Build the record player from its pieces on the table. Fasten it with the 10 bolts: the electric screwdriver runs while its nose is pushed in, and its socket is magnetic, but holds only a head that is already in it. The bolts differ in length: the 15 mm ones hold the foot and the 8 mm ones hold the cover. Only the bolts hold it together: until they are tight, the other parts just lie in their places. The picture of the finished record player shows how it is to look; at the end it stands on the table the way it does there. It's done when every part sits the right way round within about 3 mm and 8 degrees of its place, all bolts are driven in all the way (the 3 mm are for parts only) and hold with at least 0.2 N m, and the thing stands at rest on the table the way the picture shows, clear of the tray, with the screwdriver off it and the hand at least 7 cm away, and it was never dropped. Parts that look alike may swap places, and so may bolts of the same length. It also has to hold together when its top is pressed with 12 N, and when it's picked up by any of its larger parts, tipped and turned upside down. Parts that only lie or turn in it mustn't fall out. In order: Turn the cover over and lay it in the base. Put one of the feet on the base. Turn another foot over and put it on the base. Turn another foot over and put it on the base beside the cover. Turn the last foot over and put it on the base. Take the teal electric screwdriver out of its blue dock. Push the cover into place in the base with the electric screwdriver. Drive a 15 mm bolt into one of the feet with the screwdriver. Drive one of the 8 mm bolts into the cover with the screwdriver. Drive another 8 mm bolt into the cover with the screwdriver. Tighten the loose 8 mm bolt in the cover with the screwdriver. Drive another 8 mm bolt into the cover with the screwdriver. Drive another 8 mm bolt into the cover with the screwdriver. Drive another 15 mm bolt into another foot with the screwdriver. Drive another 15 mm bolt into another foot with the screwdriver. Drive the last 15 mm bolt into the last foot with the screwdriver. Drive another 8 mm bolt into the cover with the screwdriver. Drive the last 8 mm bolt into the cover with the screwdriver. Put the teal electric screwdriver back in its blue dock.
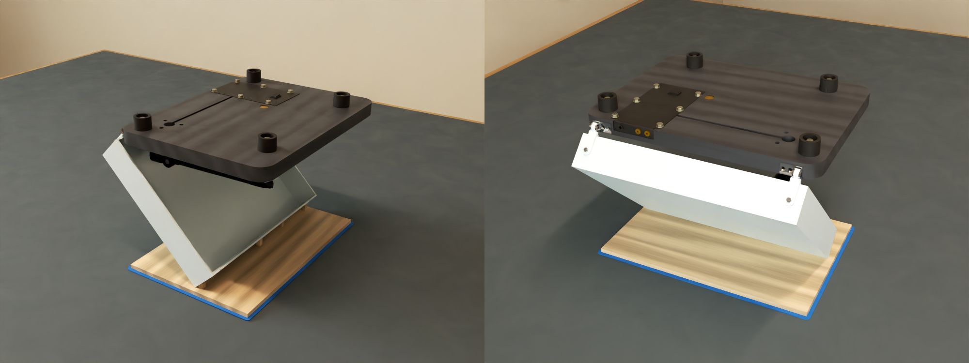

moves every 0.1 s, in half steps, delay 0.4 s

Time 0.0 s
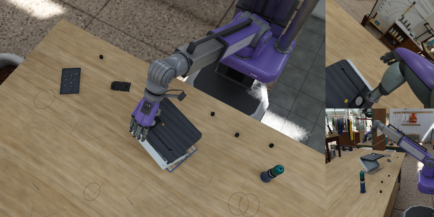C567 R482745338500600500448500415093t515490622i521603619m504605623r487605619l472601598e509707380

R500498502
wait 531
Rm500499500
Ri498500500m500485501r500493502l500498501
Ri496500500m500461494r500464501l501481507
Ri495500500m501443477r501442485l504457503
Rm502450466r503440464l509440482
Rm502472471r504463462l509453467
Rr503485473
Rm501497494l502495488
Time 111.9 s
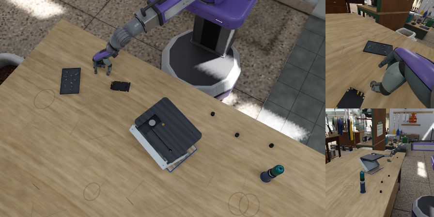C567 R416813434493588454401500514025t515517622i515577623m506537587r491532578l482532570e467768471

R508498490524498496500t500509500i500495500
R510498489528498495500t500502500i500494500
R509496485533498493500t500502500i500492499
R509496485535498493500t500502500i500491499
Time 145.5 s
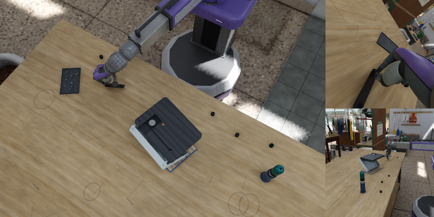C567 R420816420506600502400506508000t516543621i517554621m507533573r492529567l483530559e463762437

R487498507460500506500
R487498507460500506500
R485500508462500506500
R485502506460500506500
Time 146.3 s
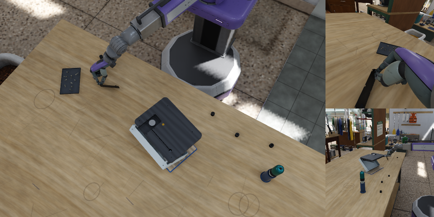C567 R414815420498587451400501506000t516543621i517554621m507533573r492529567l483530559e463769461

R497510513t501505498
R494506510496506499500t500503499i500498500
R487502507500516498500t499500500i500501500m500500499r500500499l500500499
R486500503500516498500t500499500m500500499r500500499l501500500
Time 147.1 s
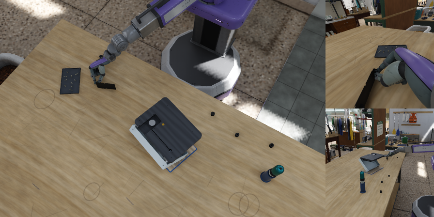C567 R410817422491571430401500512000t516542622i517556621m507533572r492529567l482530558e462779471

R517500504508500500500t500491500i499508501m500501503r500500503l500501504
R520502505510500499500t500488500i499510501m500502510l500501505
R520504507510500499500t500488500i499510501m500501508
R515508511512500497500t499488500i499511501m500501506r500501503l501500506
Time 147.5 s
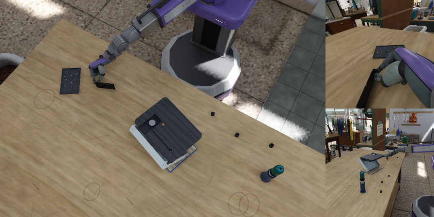C567 R410817423490571431401500515000t516541622i517556621m507533573r491529567l482530559e463779470

R510510514514500497500t499488501i499511501m500501503r500501503
R504510517514500498500t500491500i500509500m500501503r500501503l500501505
R505508519512500499500i500505500m500501503r500501503
R504506524m499501503r500501503
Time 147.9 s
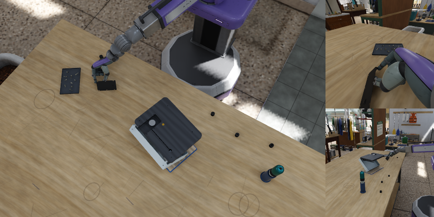C567 R414818424490576436401500515009t515528622i515568623m507534581r492529571l482531563e466778470

R505502526504500499500l500501502
R505500526m500501501l500501502
R504498524
R503490520502500500500
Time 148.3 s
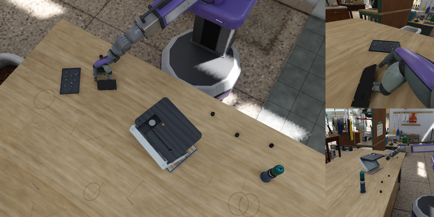C567 R415821428491581442401500515024t515518622i515578623m507535585r492531576l482532568e467777470

R502478516506500499500l501500501
R500464508512500499500
R500454502520498497500
R500460498518500497500
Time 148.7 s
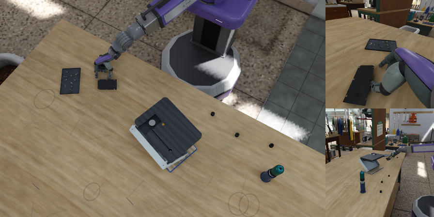C567 R416821433492582443401500515026t515517622i515578623m506536587r492531578l481532570e468777473

R500478498
hold
hold
hold
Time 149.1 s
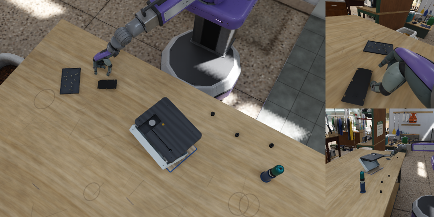C567 R416814434493587452401500514026t515517622i515578623m507536587r492531578l482532571e468770473

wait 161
R500498502500498500500
R500500500502494501500
R500500498503490503500
R501500496505484505500
R503498495507478504500
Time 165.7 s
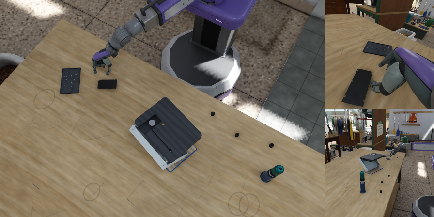C567 R416813434493588453401500515026t515517622i515578623m507536587r492531578l482532571e467767471

R502498493510470506500
R502498491510466508500
R504496491513464509500
R504496491513462509500
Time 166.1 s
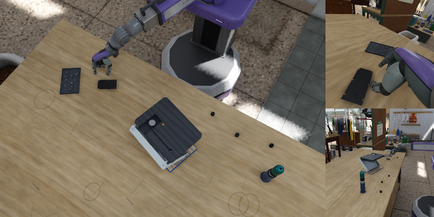C567 R416813433495589456400497506026t515517622i515578623m507536587r492531578l482532571e467767472

R503498489511462510500
R501498489510462508500
R504498491510462508500
R504498493510462508500
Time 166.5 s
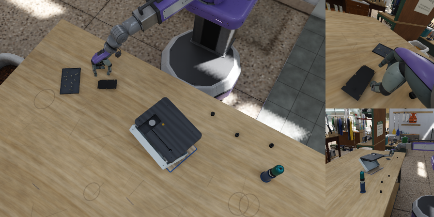C567 R417813432500593463402493482026t515517622i515578623m507536587r492531578l482532571e464767473

R506500492510462508500
R504500491510460508500
R504500491508460508500
R502498491508462508500
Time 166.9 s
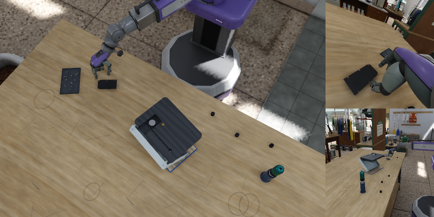C567 R417813430504595470411490456026t515517622i515578623m507536587r492531578l482532571e460766473

R502498493508462506500
R504498493510460506500
R504498493508460506500
R502498491508462508500
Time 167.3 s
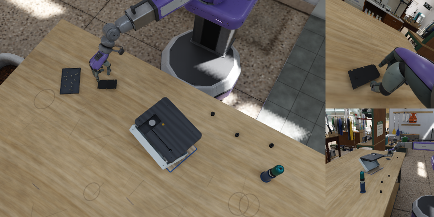C567 R418813428505597478426489433026t515517622i515578623m507536587r492531578l482532571e456766473

R502498493508462508500
R502498493510462506500
R502498493510460506500
R502500493508460506500
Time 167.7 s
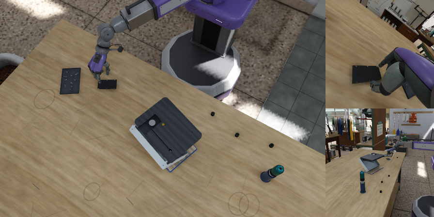C567 R419813426505599486448490415026t515517622i515578623m507536587r492531578l482532571e450764472

R504500493507462504500
R503504495507466504500
R503510495507470504500
R503514495505478503500
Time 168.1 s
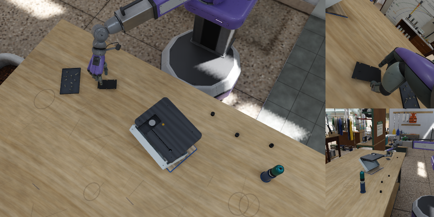C567 R419813425503600494473495404026t515517622i515578623m507536587r492531578l482532571e444763469

R503516497502484501500
R502516500502492500500
R502512501
R500506502
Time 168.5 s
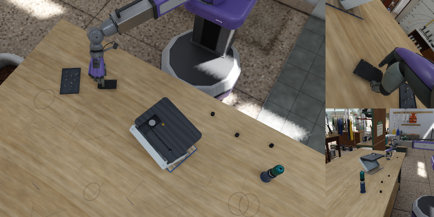C567 R419814424500600499496499400026t515517622i515578623m507536587r492531578l482532571e439763466

R500502502
hold
hold
hold
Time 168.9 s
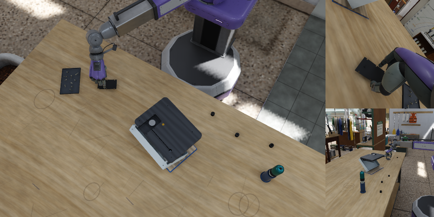C567 R420818423500600500501500400026t515517622i515578623m507536587r492531578l482532571e437765464

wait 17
R500502500
R500506500
R500510502
R502510501
R500508502
R500508500
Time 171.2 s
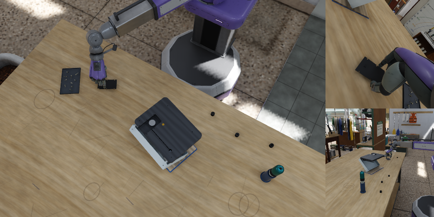C567 R420818423500600500501500400026t515517622i515578623m507536587r492531578l482532571e437766464

R500506500
Ri500502500
R501502498t500503501i500499500
R500502494t500507501i500495500
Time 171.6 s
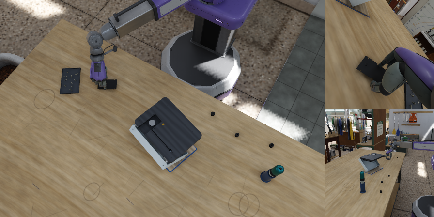C567 R420820423500600500501500400026t515517622i515578623m507537587r492531578l482532571e437768464

R500500492t500509500i500491500
R499500490t500504500i500492500
R500500494i500496500
Rt500503499i501493499m500499499l500500499
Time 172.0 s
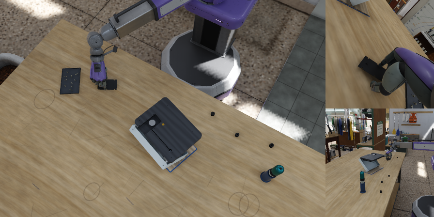C567 R420821423500600500501500400025t515517622i515579623m507537587r492531578l482532571e437768464

Rt501510497i502487498m500498496r500499496l501499497
Rt501513496i502484497l502499496
R500500500t500508498i501490498m500498496r500499496l502499496
Rt500502500i500498500m500498496r500499496l502499496
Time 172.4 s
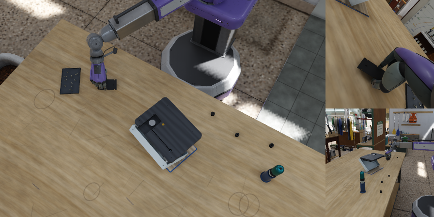C567 R420821421500600500501500400015t515524622i515571623m507537587r492531578l482532571e437768462

Rt500500501i500499500m500498496r500499496l501499496
Rt500503499i500497499m500499496r500499496l501499496
Rt500505499i500498499m500499496r500499496l501500497
Rt500504500m500499496r500499496l501500498
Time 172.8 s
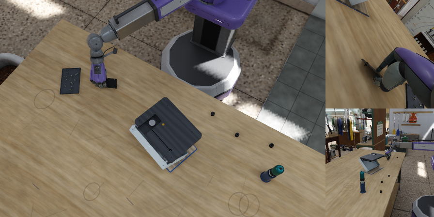C567 R420821421500600500501500400000t516535619i517557621m507534583r492530575l483531566e437769462

Rt500505500i500498500m500499496r500499496l500500498
Rt500505499i500497500m500499496r500499496
Rt500504499
R500494494t500498500i500502500m500501501r499500500l500501502
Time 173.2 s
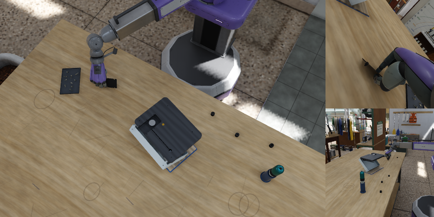C567 R420821421500600500501500400000t516537619i517555620m507533578r492529570l484530561e437769462

R500492485t500489502i499511502m500503508r499502505l500501505
R500488485t499483502i498518502m500504511r499503510l499502510
R502488491t499484502i498516502
R503484495m500502507r500502505
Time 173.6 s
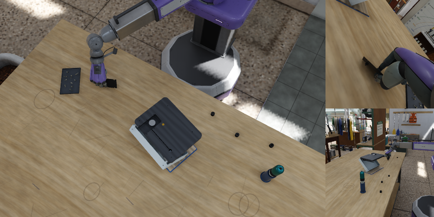C567 R420821421500600500501500400000t516540619i517555621m507531573r492528567l483530559e437769462

R502484493i500503500m500501503r500501502l500501502
R500484492m500501502l500501502
R500484492
R500486492
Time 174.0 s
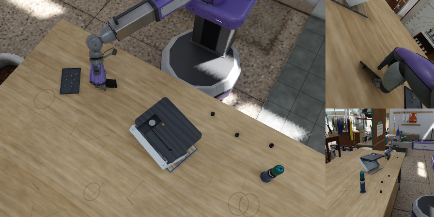C567 R420820418500600500501500400013t515525621i515571623m507535583r491531576l482531567e437767460

R502488493t500502500i500498500
R502494500t500505500i500495500
R501496510t500506500i500494500
R500498515t500508500i500492499
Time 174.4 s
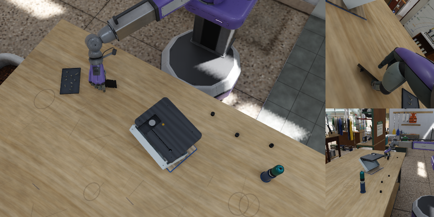C567 R420817417500600500501500400020t515521622i515574623m507536586r491532578l482532570e437765458

R501498510t500510500
R501498506t500509500
Rt500504500i500498500
R500498502t500504500i500496500
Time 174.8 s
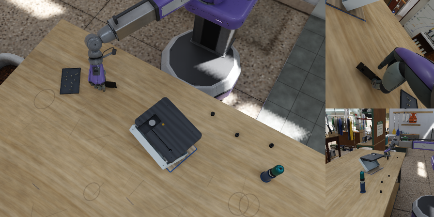C567 R420815416500600500501500400013t515525622i515569623m507536587r491532578l482532570e437764458

Rt500499500i500499500
Rt500507498i500498500m500499499r500499498l501500500
Rt501512496i501493498m500498496r500499496l501499497
Rt502514496i502490498m500498496l502499496
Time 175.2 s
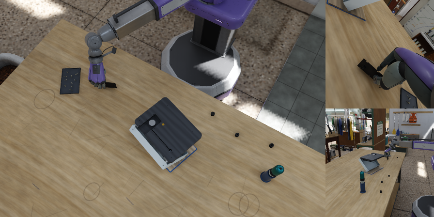C567 R420815418500600500501500400001t515534622i516564622m507536587r491532578l482532570e437764459

Rt501510497i501492498m500498496r500499496l502499496
Rt501509497i501495498m500498496r500499496l502500496
Rt500509498i501495499m500498496r500499496l501499496
Rt500507499i501498500m500498496r500499496l501499496
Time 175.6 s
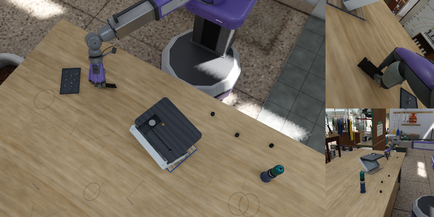C567 R420815418500600500501500400000t515540621i516559622m507536585r491531577l482532569e437764459

Rt499508498i500496499m500498496r500499496l500499497
Rt500510496i501492497r500499496l500500497
R500500500t500511496m500498496r500499496
Rt500513495i501491497r500499496l501501498
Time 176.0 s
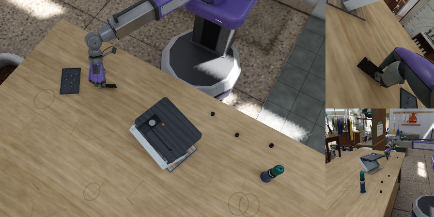C567 R420815418500600500501500400000t516543620i517555621m506536583r492530572l484531563e437764459

R500498500m501499496r500500496l500501498
Rt500512496m501499496
Ri502490497m501499496r500500497
Rm500499496r500500497
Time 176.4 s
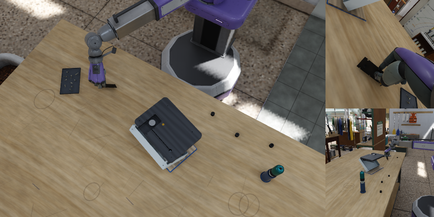C567 R420815418500600500501500400000t516544621i517555621m506536582r492529568l483530559e437764459

hold
Rt500512495m500499496
Rm500499496
Rm501499496
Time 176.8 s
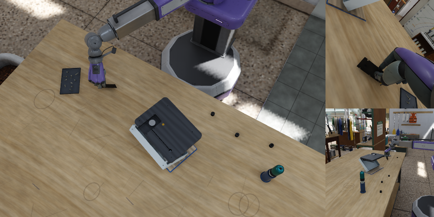C567 R420815418500600500501500400000t516545621i517556621m506536581r492528565l483531557e437763459

Ri501491497m501499496
Rm500499496
Rm500499496
hold
Rm500499497
hold
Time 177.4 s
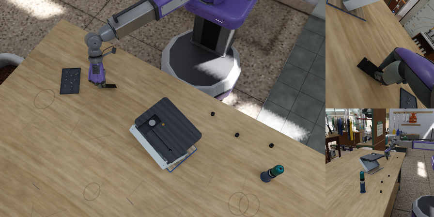C567 R420815418500600500501500400000t516545622i517556621m507536577r492528564l483531556e437763459

Rm500498498
hold
Rm501499498
Rm501499497
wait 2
Rt500512495
hold
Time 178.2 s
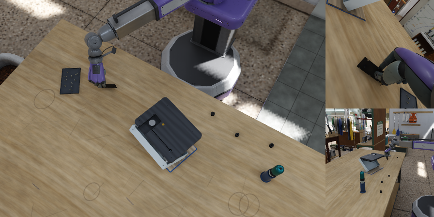C567 R420815418500600500501500400000t516545621i517556621m507534572r492528564l483531556e437763459

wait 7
Rt501512494
hold
hold
hold
hold
hold
hold
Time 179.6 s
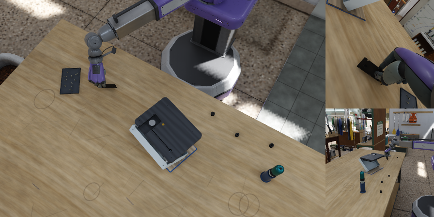C567 R420815418500600500501500400000t516546621i517556621m507534572r492528564l483531556e437763459

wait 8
R500496502
R500494502
R502490501
R502482501
R507472496499498502500
R511462487499496502500
R522456474497494503500
